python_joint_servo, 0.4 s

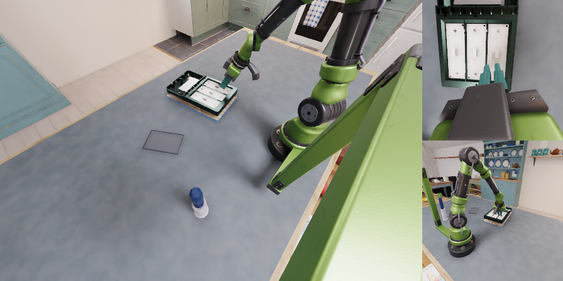R joints 25 13 12 129 28 24 -72, 385 -42 88, 39 16 -91, 36 -93 0, 11. Camera 27 448 533, 36 -41 -84, -75 -67 0
arm.servo_j([0.443, 0.227, 0.209, 2.256, 0.497, 0.419, -1.254])
arm.gripper.move(0.011)

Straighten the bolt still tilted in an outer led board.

arm.servo_j([0.937, 0.267, 0.610, 2.407, 1.366, 0.330, -2.228])
